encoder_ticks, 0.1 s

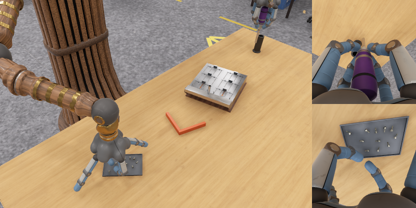R joints 51 66 -93 77 67 -82 31, 746 -378 795, 0 -1 -100, 100 -6 0, 12, tips 0 -16 163, 146 0 158, 0 16 163, -146 0 157. L joints 73 71 -75 73 70 -96 77, 660 700 965, 2 -3 -100, -15 -99 3, 28, tips 0 25 179, 25 0 179, 0 -23 178, -22 0 179. Torso joints 365. Base. Camera 1260 -660 1630, -53 51 -68, 69 72 0
2634,2797,985,2922,2809,1120,2403,12,0,-16,163,146,0,158,0,16,163,-146,0,157,2881,2861,1191,2878,2840,950,2929,28,0,25,179,25,0,179,0,-23,178,-22,0,179,365,0,0,2048

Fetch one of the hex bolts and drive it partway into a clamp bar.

2634,2798,986,2922,2809,1120,2403,12,0,-16,163,145,0,158,0,16,163,-146,0,158,2877,2833,1183,2860,2817,975,2915,13,0,19,177,16,1,175,0,-17,175,-12,0,175,365,0,0,2048
